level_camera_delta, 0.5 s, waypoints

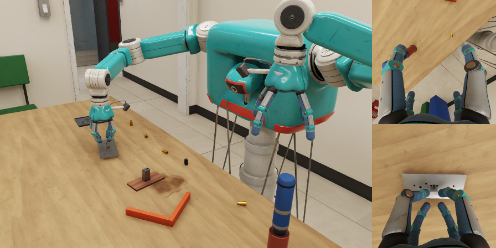R -289 503 1082, 0 100 0, -43 0 -90, 27, tips 0 -21 123, 20 0 123, 0 20 123, -20 0 123. L 201 264 648, 0 100 0, -55 0 84, 126, tips 0 73 123, 73 0 123, 0 -73 123, -73 0 123. Base. Camera 1315, 0 38 92, 100 -1 0

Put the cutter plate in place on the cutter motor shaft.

R500528500500502500499t500500500i500500500m500500500r500500500 L500500500 B500500500
